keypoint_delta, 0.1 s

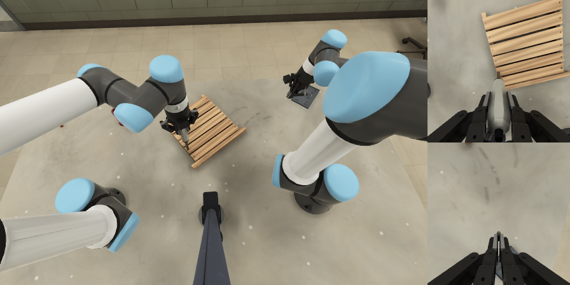R 357 727 617, -18 98 0, -23 -4 97, 2. L -114 631 374, 0 100 1, 90 0 43, 27. Camera 844, 0 89 45, 100 0 0

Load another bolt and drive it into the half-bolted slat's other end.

R469500479476493500477493491 L500501503491500494509500502
